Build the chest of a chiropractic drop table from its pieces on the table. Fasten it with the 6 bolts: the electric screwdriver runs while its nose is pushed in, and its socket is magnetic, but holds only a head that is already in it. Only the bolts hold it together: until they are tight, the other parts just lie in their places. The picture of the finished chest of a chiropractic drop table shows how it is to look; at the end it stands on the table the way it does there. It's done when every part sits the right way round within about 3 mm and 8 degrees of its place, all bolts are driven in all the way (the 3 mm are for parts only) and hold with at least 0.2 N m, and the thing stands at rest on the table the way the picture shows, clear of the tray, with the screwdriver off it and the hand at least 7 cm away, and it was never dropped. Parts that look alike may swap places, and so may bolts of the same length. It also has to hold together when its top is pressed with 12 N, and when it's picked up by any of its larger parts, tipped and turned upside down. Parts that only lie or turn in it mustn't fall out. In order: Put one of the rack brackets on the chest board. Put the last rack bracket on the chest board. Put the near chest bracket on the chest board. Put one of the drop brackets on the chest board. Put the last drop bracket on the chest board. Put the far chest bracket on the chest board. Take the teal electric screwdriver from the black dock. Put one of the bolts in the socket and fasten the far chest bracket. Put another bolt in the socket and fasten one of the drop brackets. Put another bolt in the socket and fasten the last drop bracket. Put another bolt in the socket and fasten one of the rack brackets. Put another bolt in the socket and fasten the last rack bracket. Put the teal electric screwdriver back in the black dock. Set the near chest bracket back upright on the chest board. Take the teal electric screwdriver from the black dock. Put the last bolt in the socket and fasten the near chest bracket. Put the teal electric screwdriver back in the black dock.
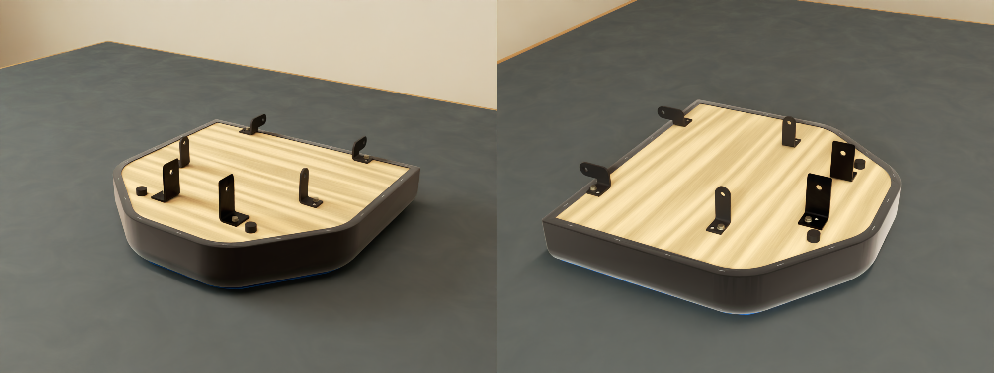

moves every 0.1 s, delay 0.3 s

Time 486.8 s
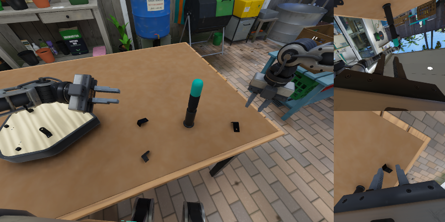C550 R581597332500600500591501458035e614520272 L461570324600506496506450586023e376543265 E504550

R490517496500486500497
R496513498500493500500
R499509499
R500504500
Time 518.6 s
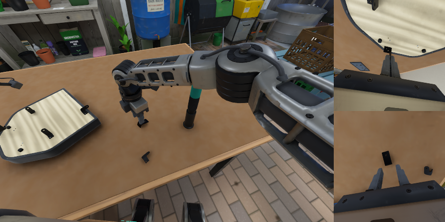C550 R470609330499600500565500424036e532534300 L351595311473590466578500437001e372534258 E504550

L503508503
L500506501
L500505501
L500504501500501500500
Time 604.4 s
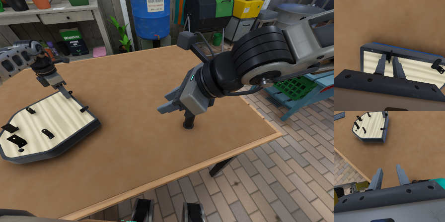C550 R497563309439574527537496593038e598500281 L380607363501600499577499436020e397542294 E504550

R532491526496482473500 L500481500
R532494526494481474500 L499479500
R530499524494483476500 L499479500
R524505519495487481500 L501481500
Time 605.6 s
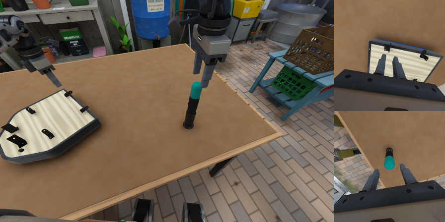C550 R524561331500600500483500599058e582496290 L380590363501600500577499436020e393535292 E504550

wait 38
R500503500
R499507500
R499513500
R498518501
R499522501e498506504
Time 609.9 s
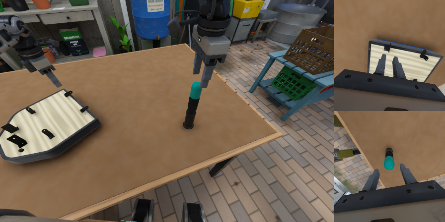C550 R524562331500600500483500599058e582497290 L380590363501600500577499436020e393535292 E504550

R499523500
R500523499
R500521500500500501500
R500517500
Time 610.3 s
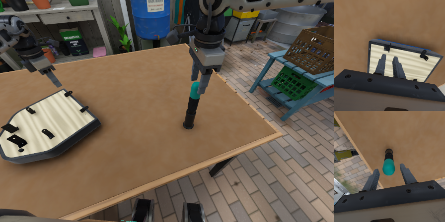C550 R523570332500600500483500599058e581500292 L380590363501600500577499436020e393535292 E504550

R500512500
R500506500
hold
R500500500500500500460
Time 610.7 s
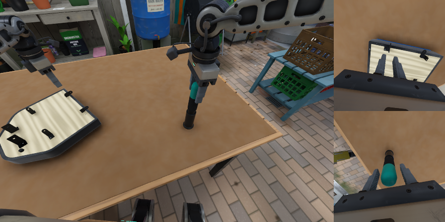C550 R523578332499600500483500599058e581503293 L380590363501600500577499436020e393535292 E504550

R500500500500500500460
R500500500500500500460
R500500501500500500490
R500500501500500500490
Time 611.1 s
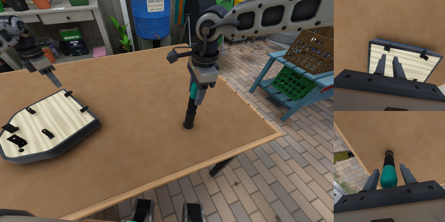C550 R523579332499600500483500599056e581504294 L380590363501600500577499436020e393535292 E504550

R500500501501500500490
hold
hold
hold
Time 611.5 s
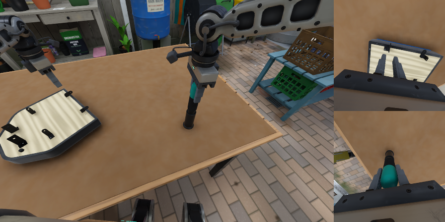C550 R523579331499600499483500599035e581504294 L380590363501600500577499436020e393535292 E504550

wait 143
L500499501
R499499501 L500497501
R500498501 L500494500
R500496501 L500490500
R500492501 L499486500
R500486500500500499500 L499484500
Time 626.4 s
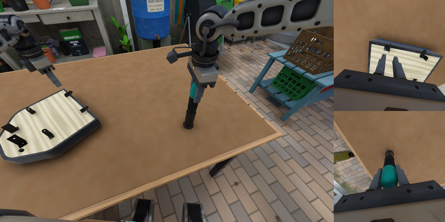C550 R523579331499600499483501599035e581504294 L380589363501600499577499436020e394534292 E504550

R500479499500500499500 L500484500
R500472499 L501484500
R500467500 L501486499
R499463500e498483492 L500490499
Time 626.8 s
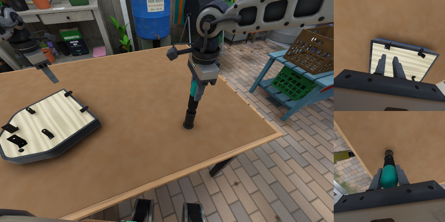C550 R523575331500600499483501599035e581501293 L380583363501600500577499436020e394531292 E504550

R499459500 L500494500
R500456499 L500497500
R501456500
R500459500
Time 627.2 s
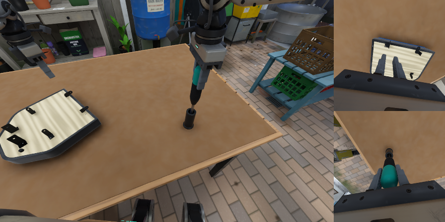C550 R523561331500600500483500599035e581495289 L380578363501600500577499436020e394529292 E504550

R500465499
R500475499
R500484500
R500492500
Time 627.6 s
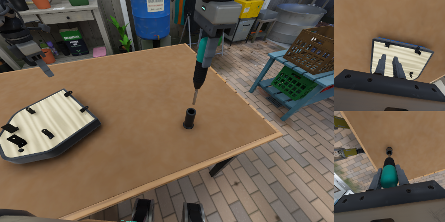C550 R523542331500600500483500599035e580489286 L380577363501600499577499436020e394529292 E504550

Re499496498
hold
hold
hold
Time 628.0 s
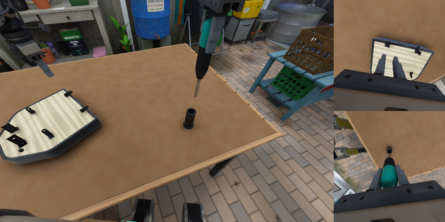C550 R523537331500600500483500599035e579487285 L380577363501600499577499436020e394529292 E504550

R500499500
B500500501
R498499500 L498500498 B498500506
R494499501500498500500 L493500494500499500500 B495500515
R489498501500497500500 L486500488500497500500 B492500524
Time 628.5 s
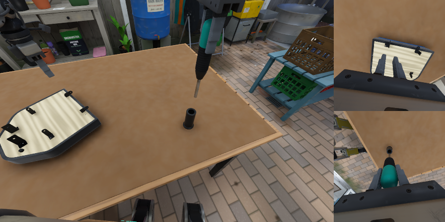C550 R523537331500600500483500599035e579487285 L380578363501600500577499436020e394529292 E504550

R485498502500496500500 L481500484500496500500 B489500533
R484499502500496500500 L480500482500496500500 B486499542
R484499502500496500500 L481500482500496500500 B483499550
R485498501501496500500 L483499483500496500500 B481499557
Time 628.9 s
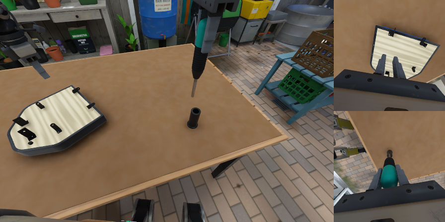C550 R520537332500600500480500598035e577487286 L376578359501600499578499438020e392529292 E504550

R485498501501497500500 L484499484500497500500 B479499563
R487499501500497500500 L485500485500497500500 B478499569
R489499500500497500500 L487500487 B477498573
R491499501500498500500 L490500489500498499500 B475498577
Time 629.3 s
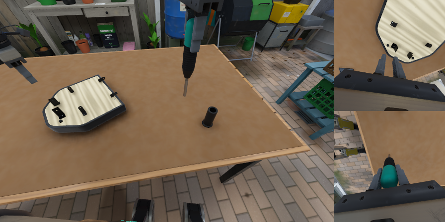C550 R512537333500600500474500597035e569488289 L367578351501600499582499443020e384530281 E504550

R493499500500498500500 L493499491500498500500 B474498579
R494498499 L493499492500498500500 B474498580
R496498500 L495500495 B474498580
B474498580
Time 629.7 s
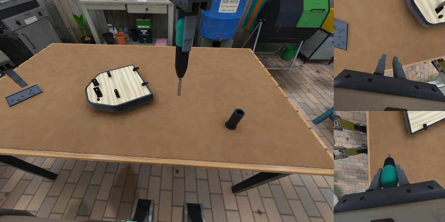C550 R508537333500600499470501595035e566489290 L363578346501600500584499446020e381530277 E504550

B475498578
R503499499 L503499502 B476498574
R505499499 L506499505500501500500 B477499570
R507498500500502501500 L508499508500502500500 B479499565
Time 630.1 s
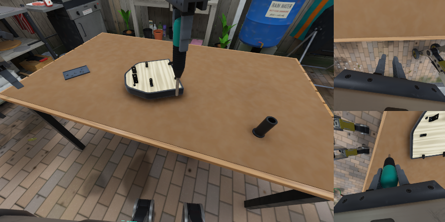C550 R507537334500600500470501595035e567489290 L361578345501600500585499447020e382530281 E504550

R508498499 L509500510500502500500 B481499559
R511499499500503500500 L512500512500502501500 B483499551
R513499499500503500500 L514500513500503501500 B485500544
R514499498500503500500e511496494 L516500515500504500500 B488500536
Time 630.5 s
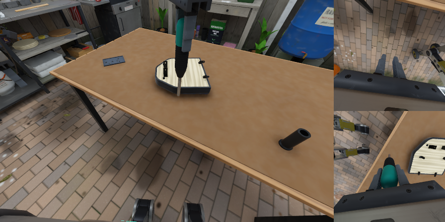C550 R510537333500600500471500596035e567489290 L364578348502600500583498445020e382530279 E504550

R515499498500504500500 L517500516500504500500 B491500527
R516499498500504500500 L519500517500504500500 B495500518
R517499498500504500500 L520499517500504500500 B498500509
R515499498500504500500 L519500517500503500500 B500500504
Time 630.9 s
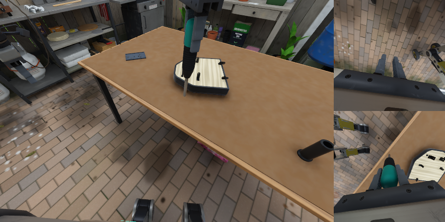C550 R516537332500600500477500597035e572487288 L371578354501600500580499440020e386530285 E504550

R510499498 L513500511500502500500 B503500508
R502499500 L501500501 B507500517
R492499502500498500500 L489501492500498500500 B511500526
R487499502500497500500 L484501487500497500500 B514500534
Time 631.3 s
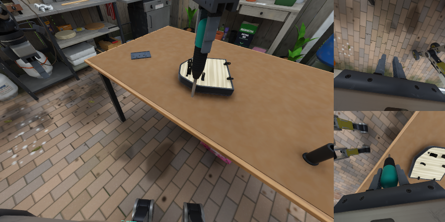C550 R521537331499600500482500598035e577487286 L378577361501600500577499437020e391530291 E504550

R486499502500496500500 L484500485500497500500 B517501541
R487499502500496500500 L484500485500496500500 B519501548
R487499502500497500500 L485501486500496500500 B522501554
R488498502500497500500 L486500486500497500500 B525501560
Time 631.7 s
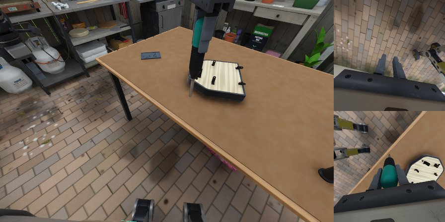C550 R517537332499600500478500597035e574488288 L373577356501600500580499439020e387530286 E504550

R489498501500497500500 L488500487499498500500 B527502566
R489499501500498500500 L488501488499498500500 B529502570
R490499501500498500500 L490500489500498499500 B530502574
R493499501500498500500 L492500490500497499500 B531502577
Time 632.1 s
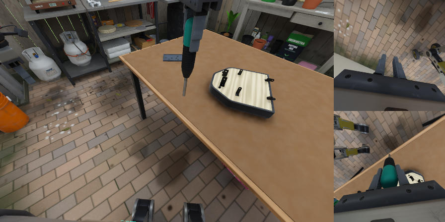C550 R512537333500600500473500596035e569488289 L367577350501600499582499443020e383530280 E504550

R494499500500498500500 L493500491500498500500 B532502580
R495499500 L494500493500499500500 B533502582
R496499500501499500500 L495500495500499500500 B534503582
B534503582
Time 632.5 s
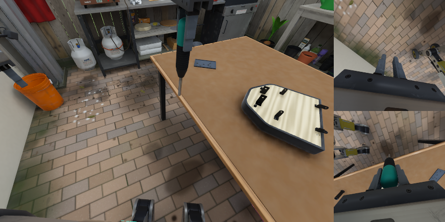C550 R509537334500600499470501595035e566489290 L363578346501600500584499446020e380530276 E504550

B533503581
L501499501 B532502579
R502498499 L502499502 B531502576
R504498499500501500500 L504500504500501500500 B530502573
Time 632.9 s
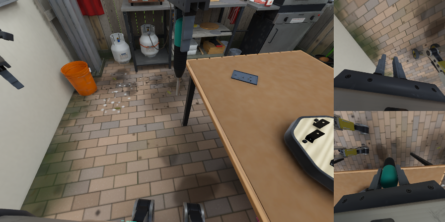C550 R508537334500600500469500595035e565489290 L362578344501600500585499447020e379530275 E504550

R505498499 L505500506 B528502569
R506499499500502500500 L506500507500502500500 B526501564
R508499499500502500500 L509499508 B524501558
R509499499500502500500 L511499510500502500500 B521501552
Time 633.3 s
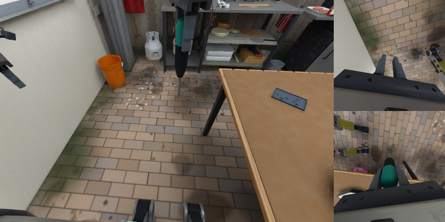C550 R509537333500600500470500595035e567488290 L363578346501600500584499446020e381530277 E504550

R509499498500503500500 L511500512500503500500 B519501546
R510498498500503500500e508496495 L511500512500503500500 B516501539
R512498498500503500500 L513500513500503500500 B513500531
R513498497500503500500 L515500514500503501500 B509500523
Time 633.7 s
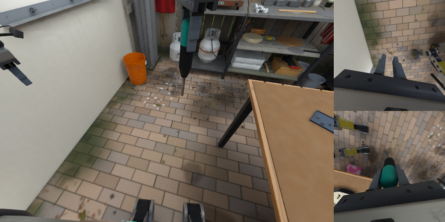C550 R513537333500600500474500596035e570488289 L368578351501600499582498443020e384530281 E504550

R514498497500504500500 L517499515500504501500 B506500515
R514499497500504500500 L518499516500504500500
R514499497500504500500 L518500516500504500500 B501500498
R514499497500503500500 L518499515500504500500 B502500491
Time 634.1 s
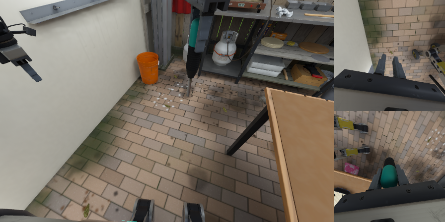C550 R518537332500600500479500598035e574487287 L374578357501600499579499439020e388530287 E504550

R514498497500503500500 L517499514500503500500 B505500484
R513499497500504500500 L517501514500503500500 B508500476
R513499497500504500500 L517501514500503500500 B511500469
R513499497500503500500 L517500513500503500500 B512499463
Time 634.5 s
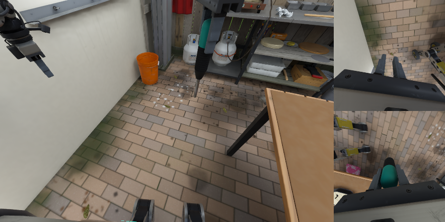C550 R524537331500600500484500599035e580487285 L382577364501600499576498435020e396529294 E504550

R512498497500503500500 L516499512501503501500 B514499456
R511498496500503500500 L516499511501503501500 B516499450
R511499496500503500500 L515499512500503500500 B518499444
R510500497499502500500 L514500511500503500500 B519499439
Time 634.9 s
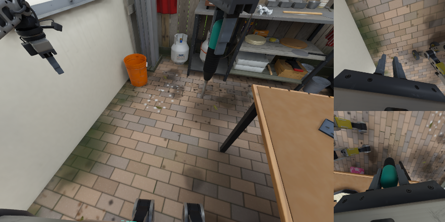C550 R530537329500600500489500599035e584488283 L389578369501600499573499431020e402529299 E504550

R510499497500502500500 L514500509500503500500 B521499434
R508498496500502500500 L511500508500502500500 B522499430
R507498497500503500500e505497494 L511500507500502500500 B523499426
R508499498 L511499505500502501500 B524498423
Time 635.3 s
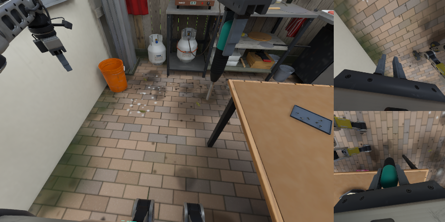C550 R534537328500600500493500600035e588488281 L395578374501600499569498428020e412527304 E504550

R506498497500501500500 L510499499500502501500 B526498420
R505499498500501500500 L510499492501502501500 B526498418
R503499498 L504501505501501500500e518497506 B526498417
R502498498500501500500 L537493525503515501500e562488523 B526498417
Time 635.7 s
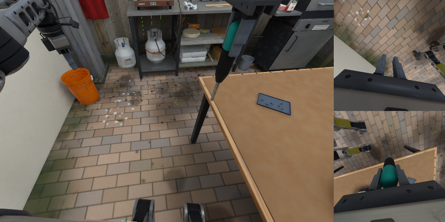C550 R537537327500600500496500600035e590487279 L400577376500600499567499426020e415527306 E504550

R503499500 B526498417
B526498418
L493500498 B526498420
R496498500 L462507480498485498500e450511483 B525498421
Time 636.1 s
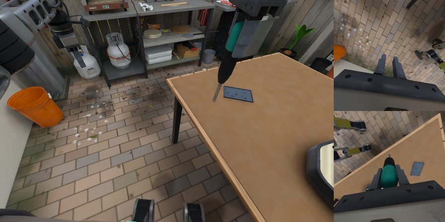C550 R538537326499600499497501600035e591488278 L411576381499600502556502417020e425525309 E504550

R499499502500499500500e497499501 L465506473497485499500 B524498424
R495497500 L479504488498493499500 B523499427
R494497500 L528490521503514501500e557489522 B521499431
R497502503500498500500 L494501504500499500500e528498511 B520499436
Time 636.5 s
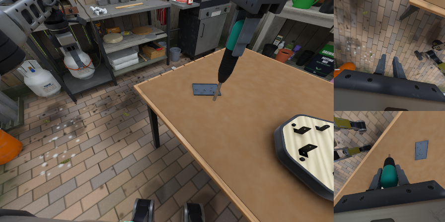C550 R538536327500600499497501600035e589487279 L401576375500600499566500425020e415525303 E504550

R496499503 L471504486498489499500e480504493 B519499441
R488496501500498500500 L467504484499491499500 B517499447
R488497502500497500500 L488500492500498500500 B515499452
R494500504500497500500 L489499492500498500500 B513499459
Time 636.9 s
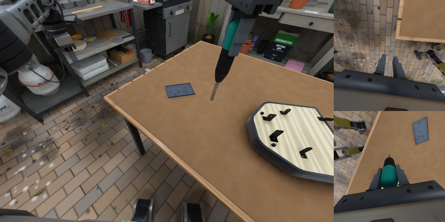C550 R536537327499600500495500600035e587487280 L397577375500600499568499427020e418525304 E504550

R490499502500497500500 L486500490501497500500 B511500465
R487498502500497500500 L483500488501497500500 B509500472
R488498503500497500500 L484500488500497499500 B506500479
R489499503500497500500 L485500488500497499500 B504500487
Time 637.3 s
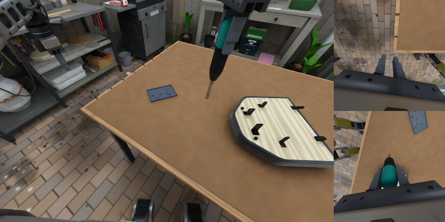C550 R531536329500600499490500600035e585487282 L391577371500600499571499430020e406527301 E504550

R488499502501497500500 L483500486500497500500 B502500494
R486498502501497500500 L483500486500497500500
R490498503500497500500 L487500489500497500500
R494499501 L492499493
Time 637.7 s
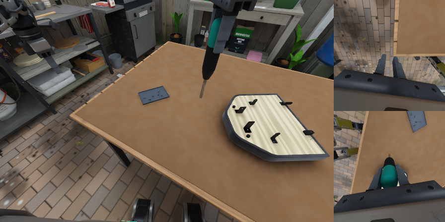C550 R526537330500600500486500599035e581487284 L384577366501600499574499433020e397528295 E504550

R497499501 L496500496
hold
L500500500
hold
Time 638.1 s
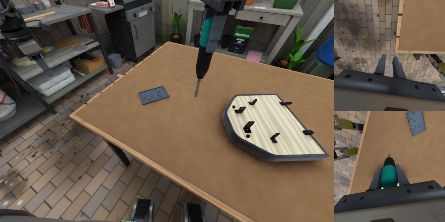C550 R523536331500600500483500599035e579487286 L380577363501600500576499435020e393528292 E504550

hold
hold
hold
hold
